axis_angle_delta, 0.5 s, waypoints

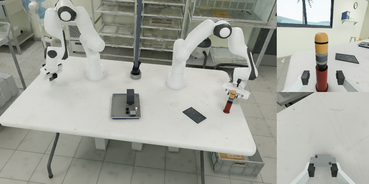R 207 -695 41, -19 -31 -93, -87 50 1, 32. L 300 763 120, 88 -47 5, -47 -88 0, 54. Camera 1648 196 1075, -80 -8 -60, -13 99 4

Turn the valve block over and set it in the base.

right position: -0.1 -0.6 0.5; rotation: 0.79 -0.53 -0.31 17.9; gripper: 2.8
left position: 0.0 0.0 0.0
